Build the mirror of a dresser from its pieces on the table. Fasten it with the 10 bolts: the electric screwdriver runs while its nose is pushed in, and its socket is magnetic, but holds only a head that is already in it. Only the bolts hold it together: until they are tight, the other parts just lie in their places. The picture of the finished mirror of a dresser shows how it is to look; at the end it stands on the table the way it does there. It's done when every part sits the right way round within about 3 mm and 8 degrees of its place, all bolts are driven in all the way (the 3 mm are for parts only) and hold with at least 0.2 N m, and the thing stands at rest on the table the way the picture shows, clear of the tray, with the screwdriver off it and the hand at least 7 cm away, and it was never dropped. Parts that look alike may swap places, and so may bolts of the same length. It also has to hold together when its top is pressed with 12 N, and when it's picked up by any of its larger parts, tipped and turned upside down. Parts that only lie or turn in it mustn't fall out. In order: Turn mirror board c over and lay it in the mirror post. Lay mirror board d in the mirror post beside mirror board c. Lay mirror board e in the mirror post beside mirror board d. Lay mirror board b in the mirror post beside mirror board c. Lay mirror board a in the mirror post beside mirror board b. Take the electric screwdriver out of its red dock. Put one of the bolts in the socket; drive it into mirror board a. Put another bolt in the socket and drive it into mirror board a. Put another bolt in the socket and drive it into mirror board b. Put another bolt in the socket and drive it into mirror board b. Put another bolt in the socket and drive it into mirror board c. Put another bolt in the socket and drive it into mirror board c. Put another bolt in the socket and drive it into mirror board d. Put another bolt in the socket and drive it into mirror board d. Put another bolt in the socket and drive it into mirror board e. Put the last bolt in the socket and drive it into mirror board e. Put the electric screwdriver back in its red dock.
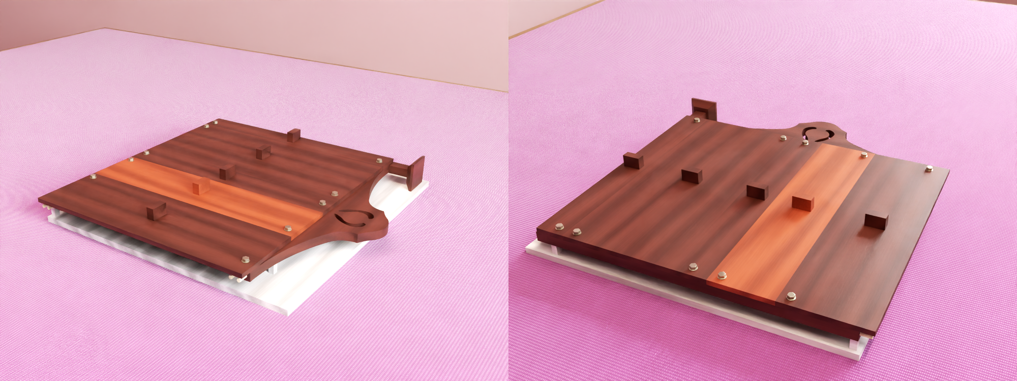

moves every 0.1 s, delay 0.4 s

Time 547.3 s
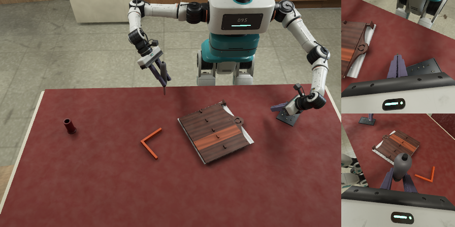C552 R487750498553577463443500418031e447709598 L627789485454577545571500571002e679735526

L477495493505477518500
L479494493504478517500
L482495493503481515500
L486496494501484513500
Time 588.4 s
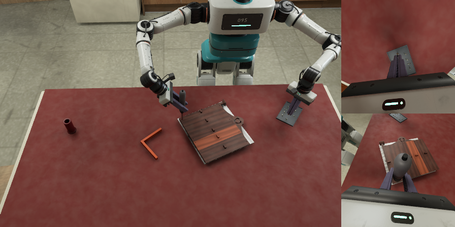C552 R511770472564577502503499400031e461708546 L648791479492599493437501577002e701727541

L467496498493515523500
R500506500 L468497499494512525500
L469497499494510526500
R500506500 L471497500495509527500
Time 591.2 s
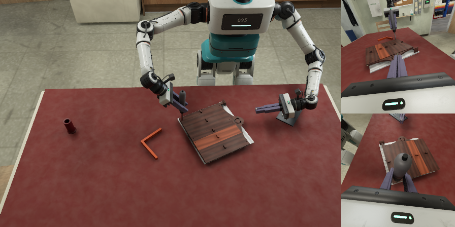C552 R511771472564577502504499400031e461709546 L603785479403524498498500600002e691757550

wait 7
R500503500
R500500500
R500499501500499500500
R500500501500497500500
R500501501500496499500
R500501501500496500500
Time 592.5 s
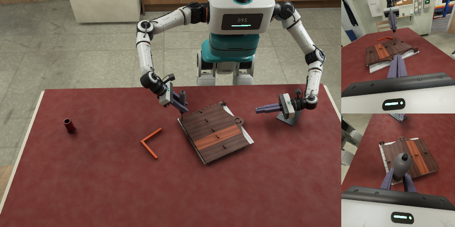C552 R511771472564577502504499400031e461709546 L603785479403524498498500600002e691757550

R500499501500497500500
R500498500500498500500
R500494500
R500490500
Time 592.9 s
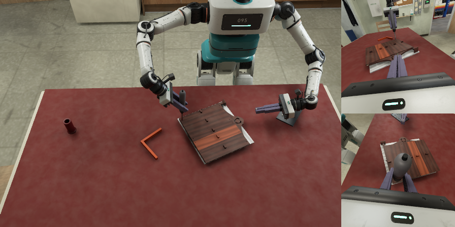C552 R511770473564576504507499400031e462708545 L603785479403524498498500600002e691757550

R500486500 L501500500
R500486500
R500490500
R500495500
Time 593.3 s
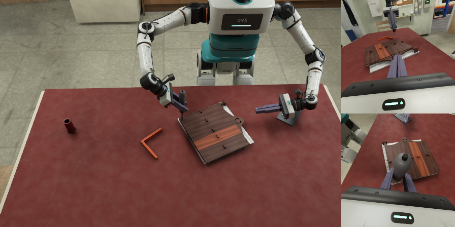C552 R511770473564576506511499401031e462708544 L603785478403524498498500600002e691757550

R500498500
hold
hold
hold
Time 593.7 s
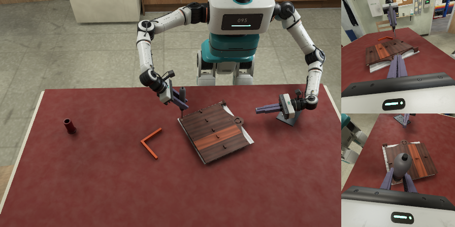C552 R511765473564576506510499401031e462707544 L604785478403524498498500600002e691757550

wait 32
R503496500
R508490501
R516483501
R523478501
R533478502
R542483502500501500500
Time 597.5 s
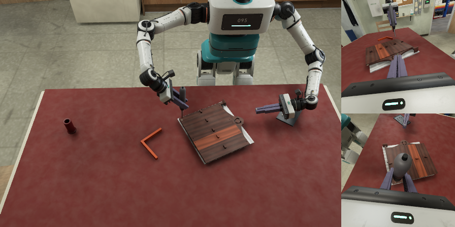C552 R511764473564576506510499401031e462706544 L604785478403524498498500600002e691757550

R547489501500502499500
R549493501500502499500
R549494501500502499500
R550495502500502500500
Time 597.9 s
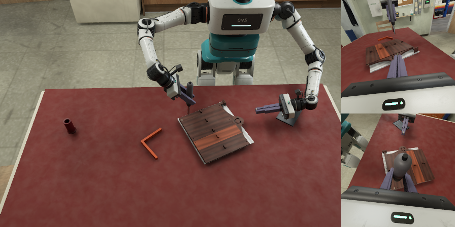C552 R522756473564577506510499401031e463703544 L604785478403524498498500600002e691757550

R549495503500502500500e515490487
R549495503500502499500
R549495502500503499500
R549496502
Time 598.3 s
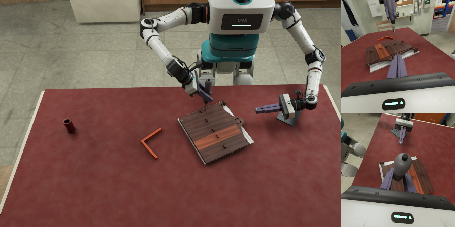C552 R543752474564576504507500400031e467701539 L604785478403524498498500600002e691757550

R549496502500502500500
R549495502499502500500
R549495502499502500500
R548495502500503499500
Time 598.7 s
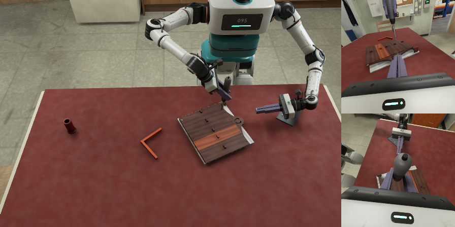C552 R566751475564576502504500400031e475697533 L604785478403524498498500600002e691758550

R544496501
R540497501
R531498500499501500500
R521500500
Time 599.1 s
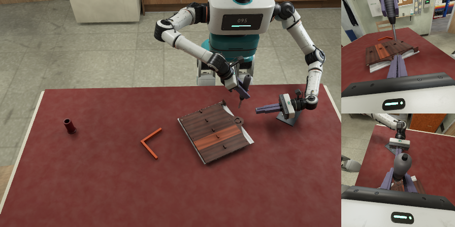C552 R588749477564577501501500400031e487693525 L604785478403524498498500600002e691758550

R511500500
hold
hold
hold
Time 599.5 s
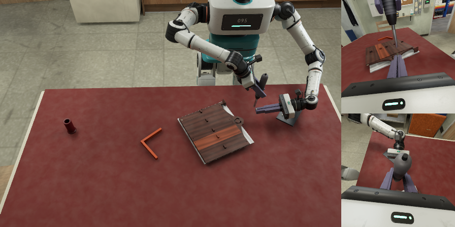C552 R605749477564577499499500400031e500691520 L604785478403524498498500600002e691758550

hold
hold
hold
hold
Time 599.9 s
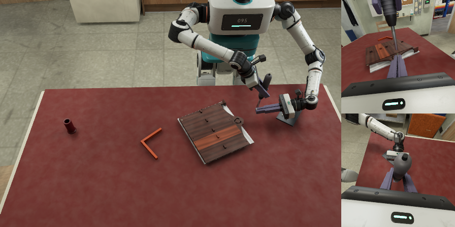C552 R608749477564577498498499400031e502690520 L604785478403524498498500600002e691758550

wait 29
R500501501
R500503501
R500505500
R499505500
R499504500 L500499500
R500503500
R500502500
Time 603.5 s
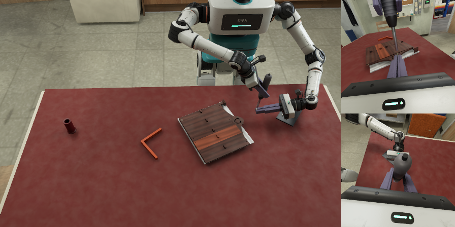C552 R608750477564577499498499400031e502691520 L604785478403524498498500600002e691758550

R500501500
hold
R500500500
R500501501
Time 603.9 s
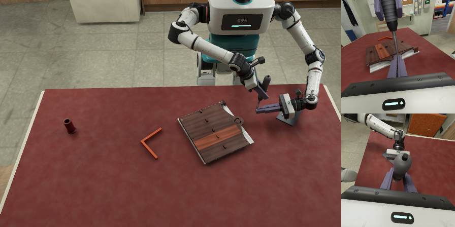C552 R608752477564577499498499400031e502692519 L604785478403524498498500600002e691758550

hold
R500501500
R500500500
hold
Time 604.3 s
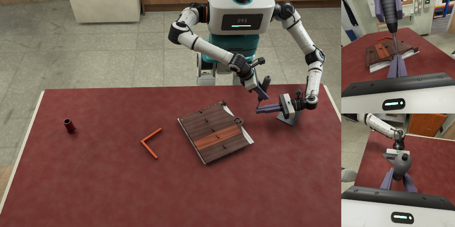C552 R608753477564577499498499400031e502692519 L604785478403524498498500600002e691757550

hold
hold
hold
hold
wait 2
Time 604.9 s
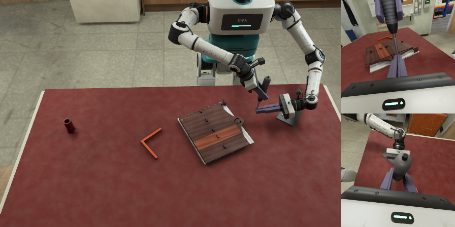C552 R608753477564577498498499400031e502692519 L604785478403524498498500600002e691757550

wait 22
R500499501500498499500
R499498501500496499500
R500498501501495499500
R500499501501496500500
R501499501500499500500
R500499500500503500500
R500499499500505500500
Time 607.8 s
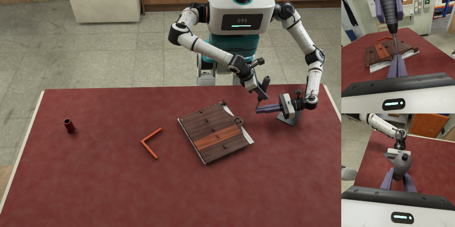C552 R608753478564576500502499400031e502693519 L604785478403524498498500600002e691757550

R500499499500505500500
R500499499500505500500
R499499499501505499500
R499499499500505500500
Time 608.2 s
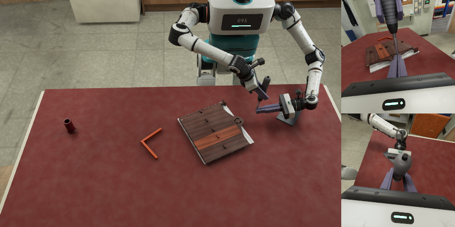C552 R608753478564577501503499400031e503694519 L604785478403524499498500600002e691758550

R500499500500504500500
R500499500500500500500
R500500501500496500500
R500500501500495500500
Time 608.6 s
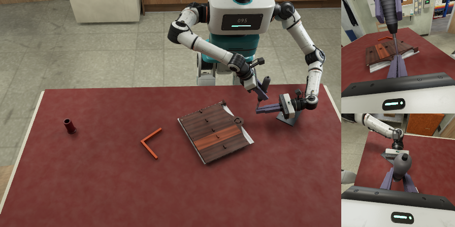C552 R608753477565576497495500400031e502692519 L604785478403524498498500600002e691758550

R500500501500496500500
hold
R500499500500499500500
hold
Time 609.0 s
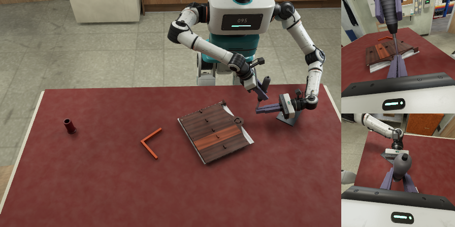C552 R608753477564576496495499400031e502691520 L604785478403524498498500600002e691757550

hold
hold
hold
hold
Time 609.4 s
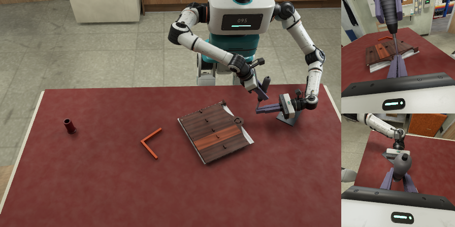C552 R608753477564576499499500400031e502693519 L604785478403524498498500600002e691757550

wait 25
R499497500
R500493500
R500490501
R500488501
R500492500
hold
R500498500 L500501500
hold
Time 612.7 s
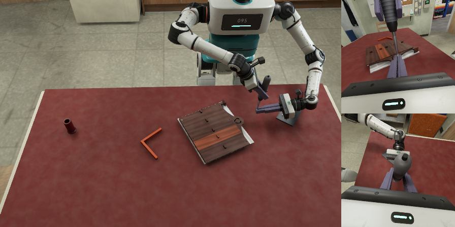C552 R608751477564576499499500400031e502692519 L604785478403524498498500600002e691758550

hold
hold
hold
hold
